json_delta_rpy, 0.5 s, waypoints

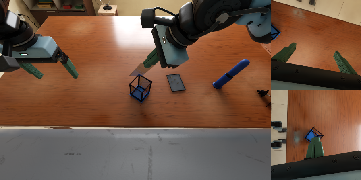R 439 -42 1015, 18 43 -88, 93 20 30, 0. L 410 260 993, 0 0 -100, 0 100 0, 110. Base. Head 0 60. Camera 187 0 1275, 50 0 -87, 0 -100 0

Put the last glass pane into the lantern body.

{"right": {"position": {"x": -1.9, "y": -6.1, "z": 3.1}, "rotation": {"roll": -16.3, "pitch": -11.8, "yaw": 30.2}}, "left": {"position": {"x": 0.2, "y": 0.0, "z": -0.4}}, "base": {"forward": 0.0, "left": -0.2, "turn_left": 0.0}, "head": {"pan": -0.1, "tilt": -0.2}}
